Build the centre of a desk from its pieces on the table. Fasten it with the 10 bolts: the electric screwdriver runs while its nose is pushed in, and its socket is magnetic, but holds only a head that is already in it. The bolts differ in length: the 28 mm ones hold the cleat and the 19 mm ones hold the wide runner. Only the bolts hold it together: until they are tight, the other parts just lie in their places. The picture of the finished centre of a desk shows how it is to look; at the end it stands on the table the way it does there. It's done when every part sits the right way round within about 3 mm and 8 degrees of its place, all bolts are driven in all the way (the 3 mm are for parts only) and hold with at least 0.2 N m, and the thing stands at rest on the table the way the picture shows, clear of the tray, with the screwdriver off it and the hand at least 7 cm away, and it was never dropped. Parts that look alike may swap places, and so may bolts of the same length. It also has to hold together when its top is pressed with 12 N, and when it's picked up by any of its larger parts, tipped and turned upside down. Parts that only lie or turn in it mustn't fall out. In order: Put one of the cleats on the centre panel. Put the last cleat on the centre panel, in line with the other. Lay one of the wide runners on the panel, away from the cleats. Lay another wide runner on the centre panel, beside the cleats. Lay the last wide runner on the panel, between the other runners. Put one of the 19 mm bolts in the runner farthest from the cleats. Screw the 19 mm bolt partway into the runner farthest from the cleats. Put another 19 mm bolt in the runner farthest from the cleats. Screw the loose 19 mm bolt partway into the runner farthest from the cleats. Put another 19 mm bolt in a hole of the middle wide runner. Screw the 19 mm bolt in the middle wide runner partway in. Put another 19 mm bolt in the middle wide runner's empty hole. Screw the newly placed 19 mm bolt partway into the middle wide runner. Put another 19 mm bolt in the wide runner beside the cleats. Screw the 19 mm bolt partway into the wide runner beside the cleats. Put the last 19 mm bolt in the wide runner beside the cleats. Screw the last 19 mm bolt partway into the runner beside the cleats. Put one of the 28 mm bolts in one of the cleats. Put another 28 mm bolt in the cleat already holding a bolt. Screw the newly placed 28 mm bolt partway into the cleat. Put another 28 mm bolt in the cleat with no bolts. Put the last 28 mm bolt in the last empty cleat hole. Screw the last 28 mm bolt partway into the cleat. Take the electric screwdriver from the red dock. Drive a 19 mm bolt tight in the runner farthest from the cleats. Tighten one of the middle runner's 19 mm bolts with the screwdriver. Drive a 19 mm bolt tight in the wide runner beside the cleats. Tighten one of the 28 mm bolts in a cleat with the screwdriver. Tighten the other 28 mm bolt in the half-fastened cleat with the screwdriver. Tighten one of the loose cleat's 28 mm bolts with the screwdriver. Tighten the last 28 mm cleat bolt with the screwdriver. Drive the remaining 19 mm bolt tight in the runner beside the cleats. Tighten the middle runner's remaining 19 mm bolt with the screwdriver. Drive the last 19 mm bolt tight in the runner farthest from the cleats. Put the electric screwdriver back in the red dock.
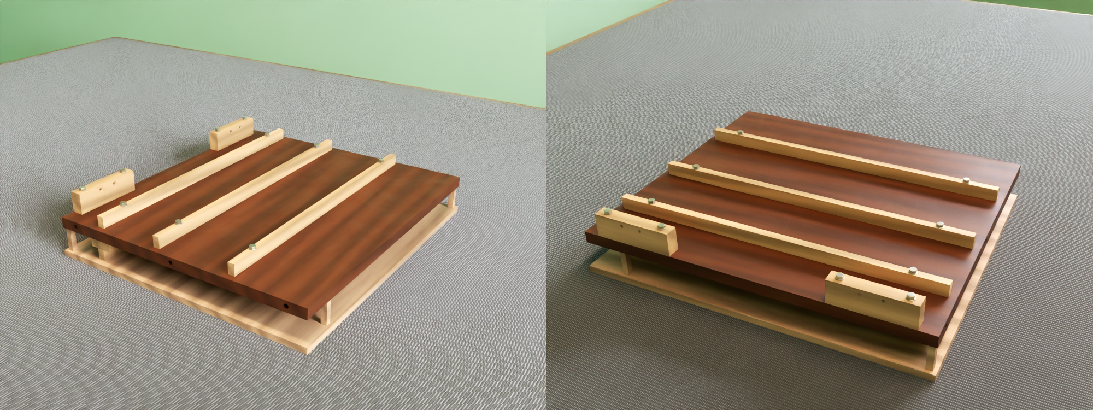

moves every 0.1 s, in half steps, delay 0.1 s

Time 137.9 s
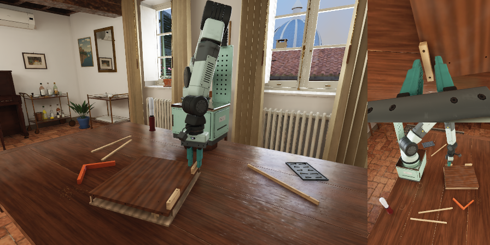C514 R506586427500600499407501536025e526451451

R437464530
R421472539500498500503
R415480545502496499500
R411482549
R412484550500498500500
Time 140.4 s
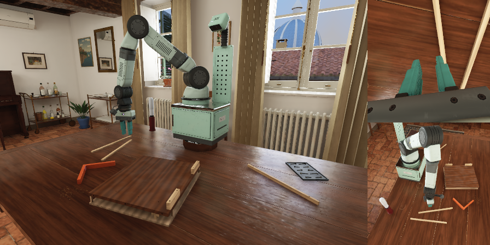C514 R416584518501600499403501523028e443449506

R481542546
R490540523
R495532510
R499522503
R499512498
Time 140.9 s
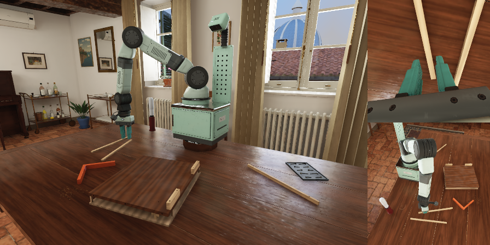C514 R412594529501600500402501522028e435458516

hold
hold
R500500500
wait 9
R500506500
R500510500
R501516502
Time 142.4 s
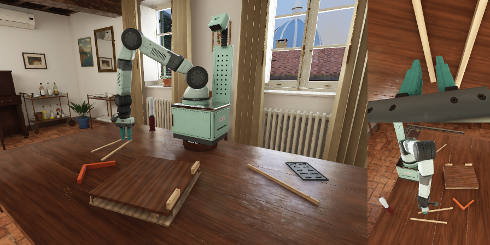C514 R411596529500600500402500522028e434459517

R500520500
R500518500
R500512500
R500506500
R500504500
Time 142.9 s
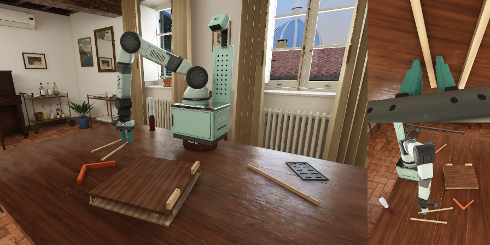C514 R412600529500600500402500522028e432463518

R500504500
hold
hold
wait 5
R500500500500500500472
hold
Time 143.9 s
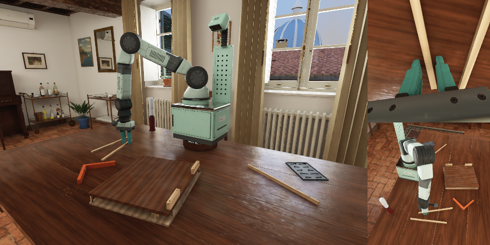C514 R412601529500600500402500522028e431463519

hold
hold
hold
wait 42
R500496500
R500492500
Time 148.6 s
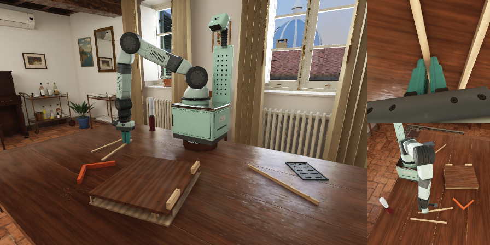C514 R412601529500600500402500522010e431463519

R502480495499500496500
R508466486497500493500
R518456469495502487500e522470462
R533456451493504477500
R547458433490504468500
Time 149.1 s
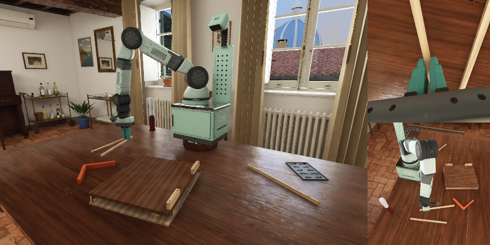C514 R414593524507600497403508523010e435458513

R556462421487504460500
R561468419486504458500
R569470416486504456500
R573474417486504456500
R574478418486504456500
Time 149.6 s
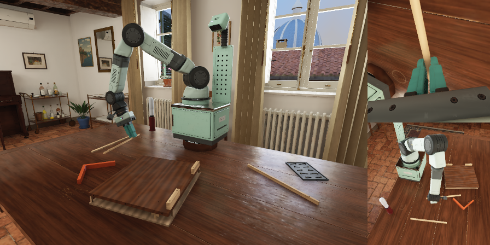C514 R431583502543589484414545523010e439457500

R576482420487504454500
R579488421486504452500e481540488
R580494425486504452500
R584496428486504452500
R580500433487504454500
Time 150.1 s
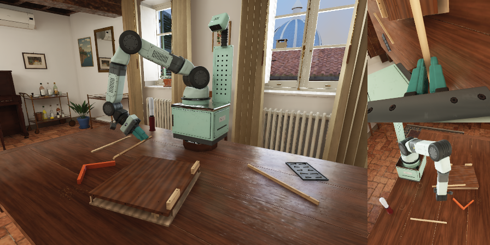C514 R452580480575560473443580517010e435466494

R577506439487504454500
R566516449490504461500
R552522463492502469500
R534528476494502479500
R518532487
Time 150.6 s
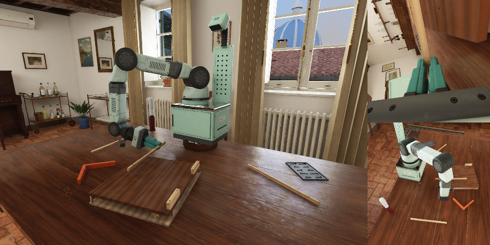C514 R470583467590526466475596510010e430485490

R507526495499500496500
R502520499
R498514501
R498508501
R500504500
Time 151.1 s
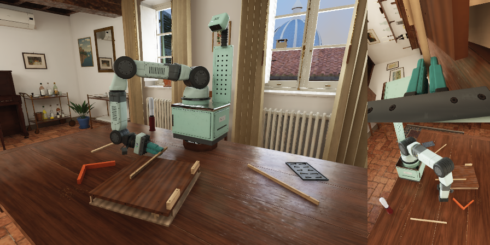C514 R471589465591523466478597508010e428494489

R500504500
hold
hold
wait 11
R500500500500500500515
R500500500500500500503
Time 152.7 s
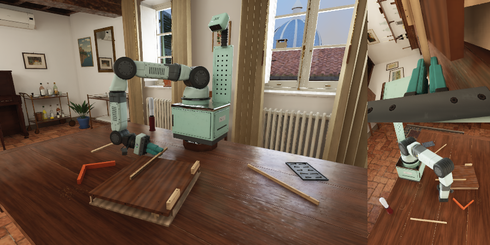C514 R471589466591523466478597509010e428495489

R500500500500500500506
hold
hold
hold
R500500500500500500504
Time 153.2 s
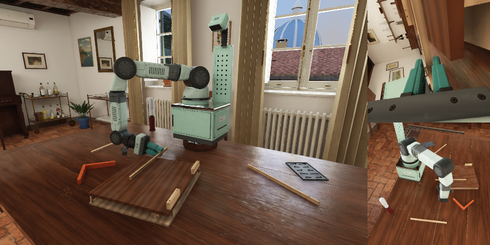C514 R471589466591523466478597509017e428495489

hold
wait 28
R498500501
R492498501
R484496504501500502500
R477494507501500504500
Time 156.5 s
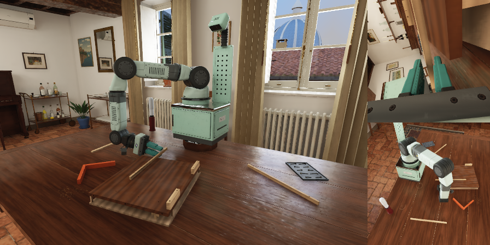C514 R470589466591524466478597509021e428495489

R475490503504500509500
R476488494507500519500
R483484483511500530500
R492484473514500542500
R496484467517500551500
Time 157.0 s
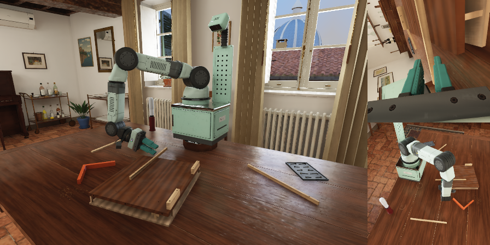C514 R464586464585542468461591515021e431484487

R497484465520500552500
R497484463521500554505
R497486463519500557500
R497490463519500557500
R497492465521500556500
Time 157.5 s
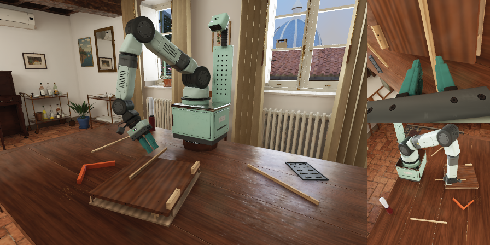C514 R463582454552583480423556530026e451457476

R496494467521500554500
R496496467518500553500
R498502471515500546500
R497510475513498536503
R499518485509498524500
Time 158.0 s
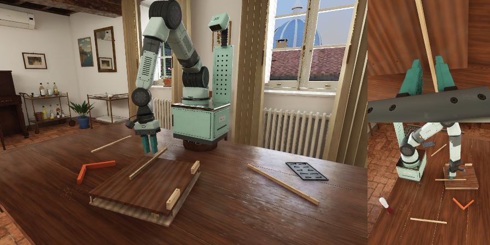C514 R462581446510599496407510536026e479446462

R500522494505500513495
R499518498502500506500
R499510498501500502500
R502506499
hold
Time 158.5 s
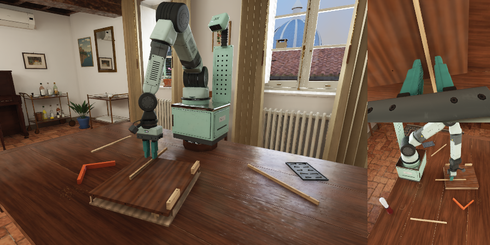C514 R462585444500600500407501536024e487450456

R500500500
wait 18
R500502500
R500508500
R500514500
R500516500
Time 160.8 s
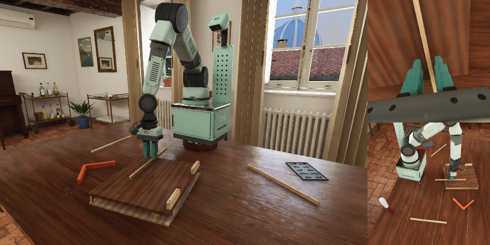C514 R462587444500600500407501536024e486450455

R501516502
R500512500
R500506500
hold
R500502500
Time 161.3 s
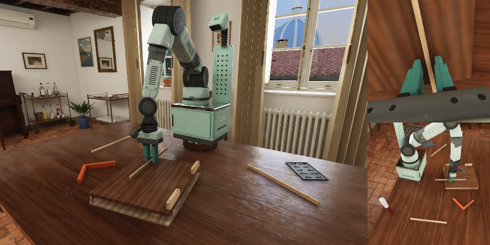C514 R462590444500600500407501536024e483453454

R500502500500500500476
hold
hold
hold
hold
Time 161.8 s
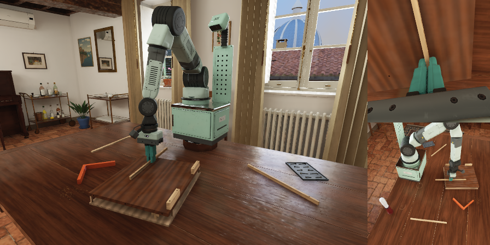C514 R462590444500600500407501536006e483453454

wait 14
R499498496
R497494493
R492492479
R487492460
R481494443
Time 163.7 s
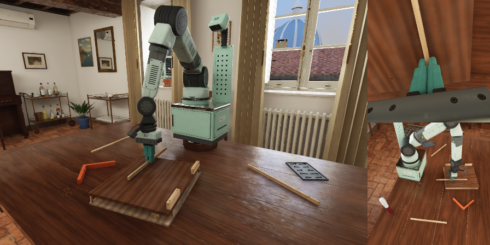C514 R461589441501600499407501536005e485453453

R476496430
R475500428
R476502432
R481504450
R487504464
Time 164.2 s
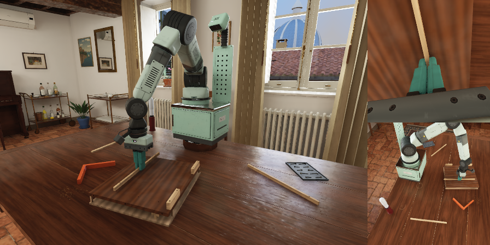C514 R454588423501600500407501536005e493461446

R492504479
R496506491
hold
R500502500
hold
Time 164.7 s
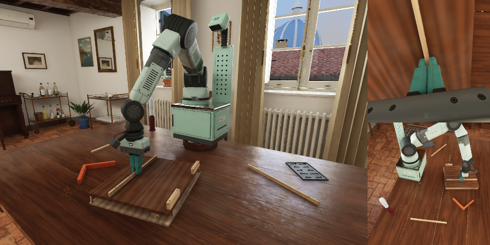C514 R453590419500600500407501536005e493465444

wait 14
R500502500
R500504500
hold
hold
hold
hold
hold
hold
hold
R500502500500500500518
hold
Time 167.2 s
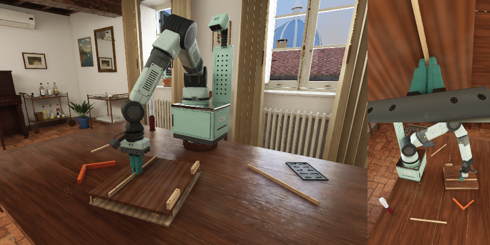C514 R453590419500600499407501536005e493465444

hold
hold
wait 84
R500498500
R500494500
R498486501
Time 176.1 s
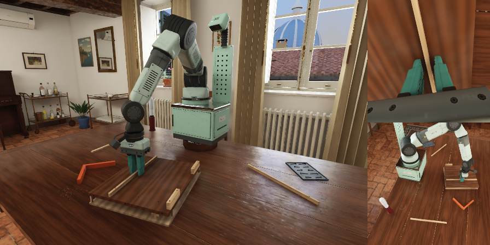C514 R453590419500600499407501536023e493465444

R491474505
R480466514
R462462529500502500500
R444462545
R431468556500502500500
